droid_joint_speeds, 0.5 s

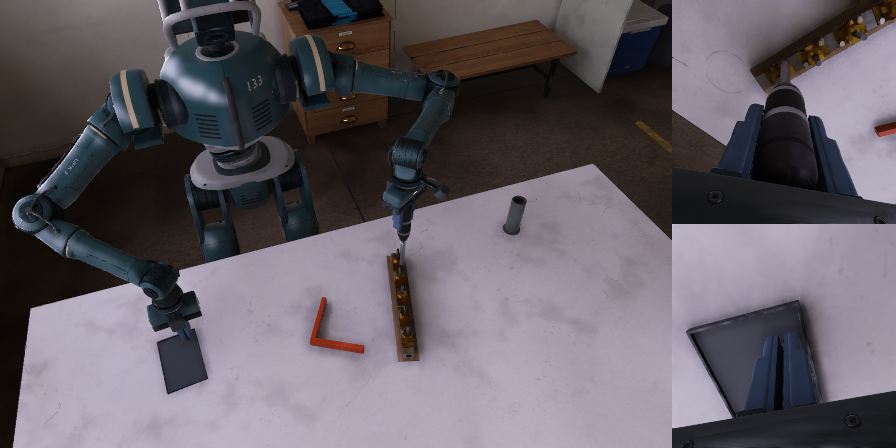R joints 59 52 -88 102 -113 71 50, 411 -240 33, 0 2 -100, -7 100 2, 3. L joints 55 71 -55 116 -98 97 -108, 385 330 207, -2 -1 -100, 50 -86 0, 33. Torso joints 430. Base. Camera 1198 -37 1123, -67 17 -72, 29 96 -5

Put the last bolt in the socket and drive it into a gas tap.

[0.12, -0.07, 0.07, 0.10, 0.35, -0.17, -1.08, 1.00, 0.17, -0.11, 0.17, 0.00, 0.32, 0.13, 0.13, 1.00, 0.005, 0.000, 0.000, 0.000]
